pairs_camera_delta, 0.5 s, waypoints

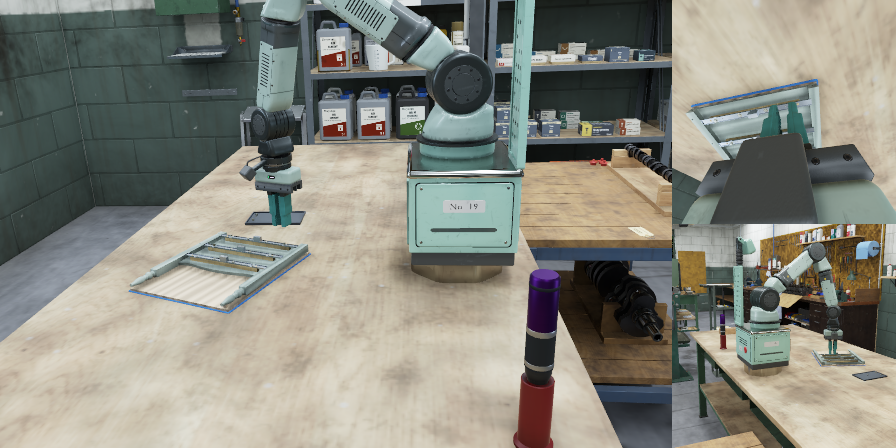R -124 -9 1384, 5 94 34, 88 12 -47, 14. Camera 1284, -5 -94 -33

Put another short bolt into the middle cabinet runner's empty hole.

position x=-4 y=-17 z=+18 rotation rx=-1.2 ry=-34.6 rz=-12.4
